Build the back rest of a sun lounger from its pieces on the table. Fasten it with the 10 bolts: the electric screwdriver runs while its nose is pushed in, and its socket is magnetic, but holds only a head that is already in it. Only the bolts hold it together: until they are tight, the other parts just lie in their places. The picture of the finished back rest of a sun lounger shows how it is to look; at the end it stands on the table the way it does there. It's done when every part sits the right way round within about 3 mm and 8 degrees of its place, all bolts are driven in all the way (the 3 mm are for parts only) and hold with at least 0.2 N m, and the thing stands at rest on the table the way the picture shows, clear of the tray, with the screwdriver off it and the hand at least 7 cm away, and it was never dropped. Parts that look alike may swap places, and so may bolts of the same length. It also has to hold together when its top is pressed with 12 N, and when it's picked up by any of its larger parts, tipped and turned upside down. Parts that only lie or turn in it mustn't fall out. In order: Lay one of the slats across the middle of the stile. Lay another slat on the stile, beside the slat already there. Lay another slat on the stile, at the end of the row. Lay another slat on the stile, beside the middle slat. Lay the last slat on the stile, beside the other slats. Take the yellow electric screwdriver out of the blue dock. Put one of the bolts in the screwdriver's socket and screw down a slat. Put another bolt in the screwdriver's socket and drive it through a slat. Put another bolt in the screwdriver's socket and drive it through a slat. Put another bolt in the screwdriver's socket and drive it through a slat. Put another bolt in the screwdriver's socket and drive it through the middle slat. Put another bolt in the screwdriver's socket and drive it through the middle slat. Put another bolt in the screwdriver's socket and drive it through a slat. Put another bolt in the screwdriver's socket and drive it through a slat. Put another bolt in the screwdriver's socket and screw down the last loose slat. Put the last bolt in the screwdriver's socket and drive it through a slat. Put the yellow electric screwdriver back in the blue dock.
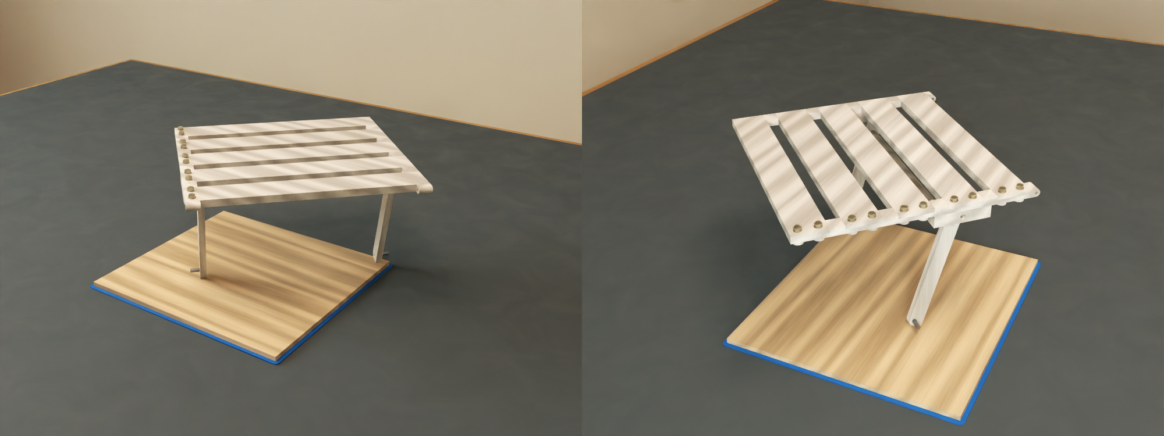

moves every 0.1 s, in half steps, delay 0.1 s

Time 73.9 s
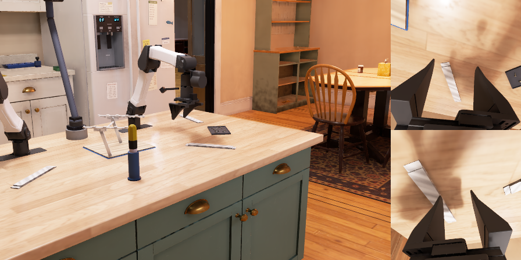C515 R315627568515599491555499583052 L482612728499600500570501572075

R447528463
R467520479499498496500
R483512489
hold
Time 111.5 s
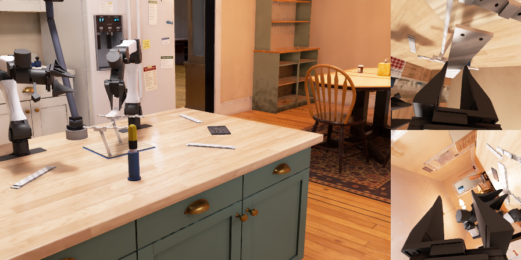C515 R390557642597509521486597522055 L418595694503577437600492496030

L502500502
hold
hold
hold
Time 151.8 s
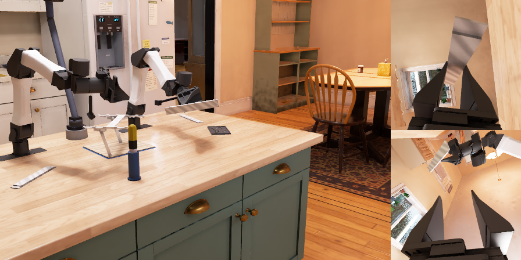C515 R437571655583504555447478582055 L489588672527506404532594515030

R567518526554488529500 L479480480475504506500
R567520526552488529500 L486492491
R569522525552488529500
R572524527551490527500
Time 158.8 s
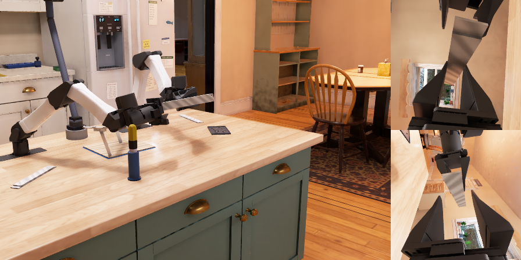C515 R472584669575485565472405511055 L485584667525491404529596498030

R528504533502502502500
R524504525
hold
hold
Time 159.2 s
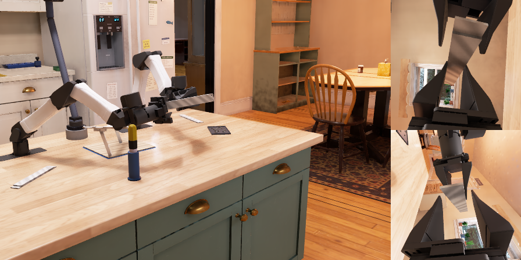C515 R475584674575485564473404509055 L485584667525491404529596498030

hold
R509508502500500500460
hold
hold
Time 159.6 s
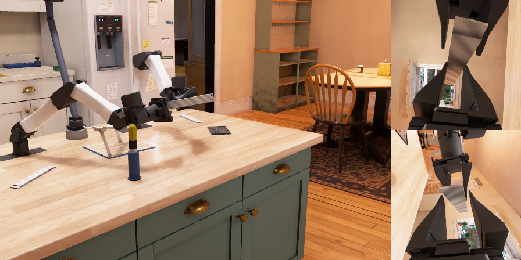C515 R476583674575485564472404510035 L485584667525491404529596498030

hold
R505510503
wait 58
L500502498498500500525
L500500498
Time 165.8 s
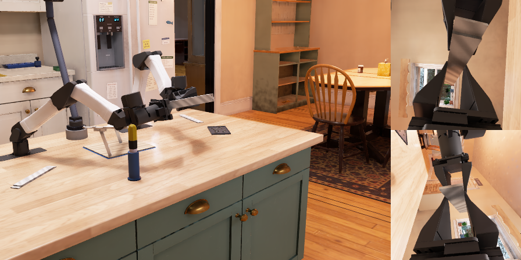C515 R476583674575485564472404510030 L485584667525491404529596498031

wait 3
L498498502
R503510503 L499496504
R500510502 L496496517
R498510498 L491494535498500498500
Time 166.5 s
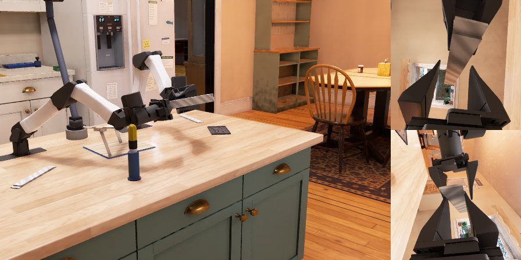C515 R476583674575484564472404510030 L486584668525490404528596498055

R490506490496500501500 L486494546501502494500
R479502480490500500500 L480488550505504487500
R466496469479500497500 L467472534508512474500
R458484458465500491500 L452458513514518460500
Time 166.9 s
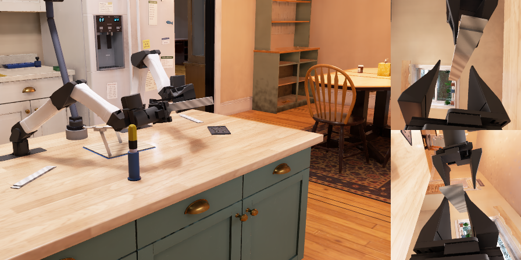C515 R474586673575488565474404512030 L483584674523492403532595500055

R452474451453500484500 L447456500518522453500
R448470450447498481500 L447456493522524450500
R443472455444498480500 L442454490521526448500
R442478460444496480500 L437452492521528446500
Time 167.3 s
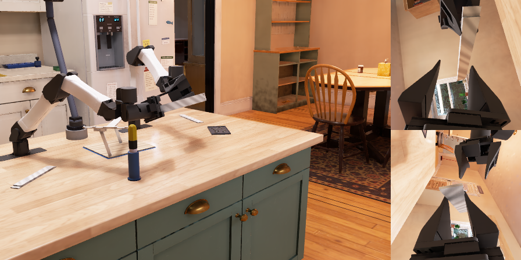C515 R467585665575500567468412536030 L475579674510500400556583505055

R443490464445498482500 L437450494520528444500
R443504464445498484500 L439450493520526444500
R443506464445498484500 L443452492521526446500
R443504464445498482500 L443456492521524446500
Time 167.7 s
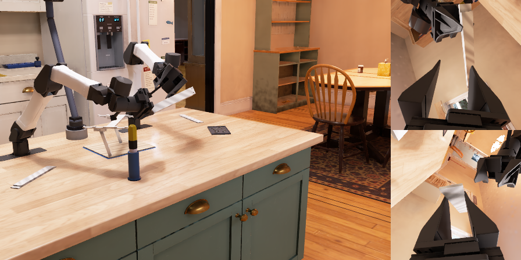C515 R458587658574515565460432561030 L466573673496513401579561505055

R443502466445496482500 L447462493521526448500
R442502468443494482500 L449468493523526448500
R442504468443494482500 L451470493523526448500
R442506468443492484500 L451478493523526448500
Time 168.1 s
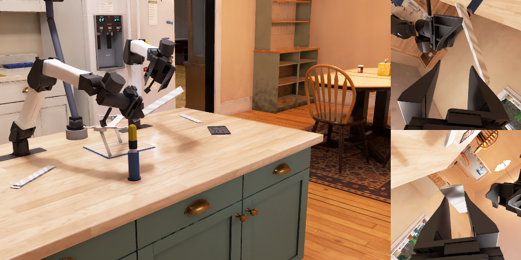C515 R449589653574528561452459578030 L457567672488528405594534498055

R444506468445492484500 L452490494525526447500
R443504466446490486500 L452498496525526447500
R441504466446490486500 L452500498525528447500
R442504468444490486500 L454498498525528447500
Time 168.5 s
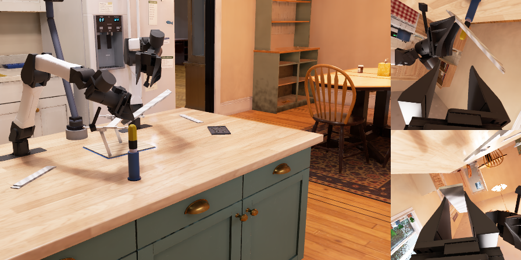C515 R439592646574542553445493583030 L448565671485547413599501483055

R440502470444488486500 L456498498523528448500
R438500471446488486500 L456500498523526446500
R437494473447486485500 L458508497525526447500
R433490476447486485500 L462514496525526447500
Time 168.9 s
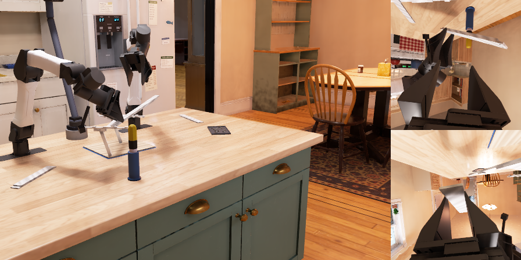C515 R429593642574551543439524576030 L440565671489563423591474466055

R434484480449484485500 L468522493525526447500
R435480484452484486500 L472528494527526447500
R444482488460486488500 L475534491527526449500
R456486494471490490500 L479538488526526451500
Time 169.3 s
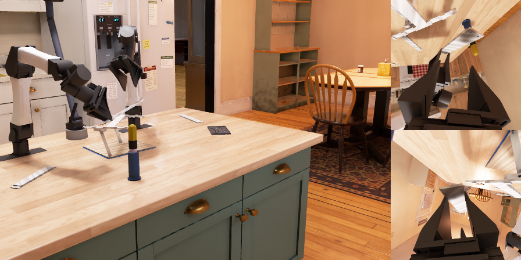C515 R420591639575556536436546562030 L436568670498574433576457451055

R471490498482494494500 L483534487522522460500
L487526489518516469500
L492514492510510481500
hold
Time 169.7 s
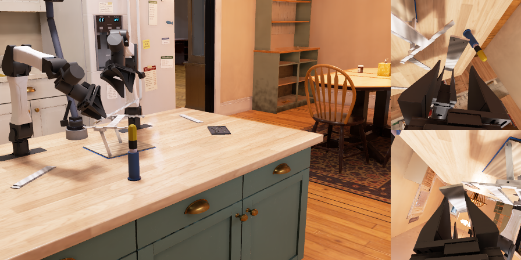C515 R416590638575557534435554554030 L433573668508581442559449437055

hold
L498506498503502497500
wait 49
L500506498
L503508497500500500500
L507514494498500500500
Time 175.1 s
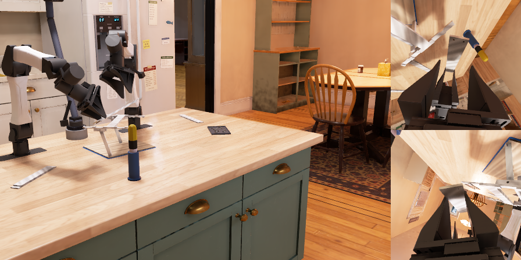C515 R416590638575557534435554554030 L433573668509581442557449436055

L505530487497500503500
L507540484
L510542481498500502500
L510536481
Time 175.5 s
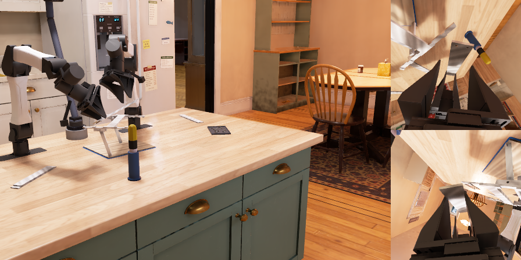C515 R416590638575557534435554554030 L434580665508582443558449436055

L509522484498500500500
L506514488
L503510493
hold
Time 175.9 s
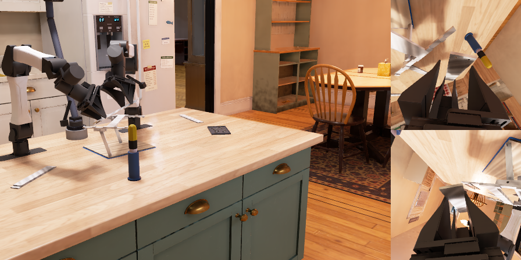C515 R416590638575557534435554554030 L435583663508581442558449437055

L502510498502500502460
hold
hold
hold
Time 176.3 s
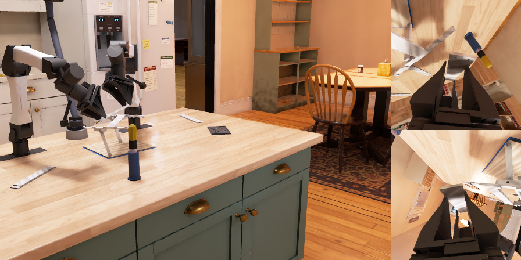C515 R416590638575557534435554554030 L435583663508581442558449437030

hold
hold
hold
hold
L502510500
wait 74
R496496499498500498525
hold
R497494497
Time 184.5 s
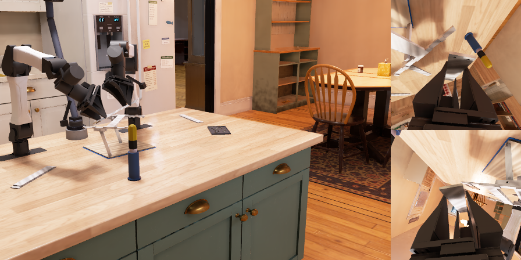C515 R416590638575557534435553554048 L435583663508581442558449437030

R497492497 L502508500
R497488495
R490478492497500497500 L502504502
R479468488 L501502504
R460468484502504498500 L492496510500500502500
